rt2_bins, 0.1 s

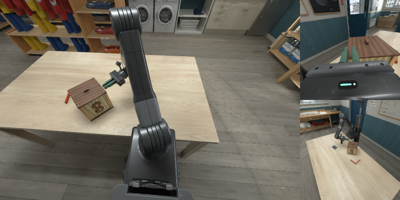R 377 326 223, -71 69 -13, 70 72 0, 11. Base. Camera -95 6 743, 59 4 -81, 7 -100 0

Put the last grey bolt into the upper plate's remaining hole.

0 130 126 132 128 128 128 230 128 128 128
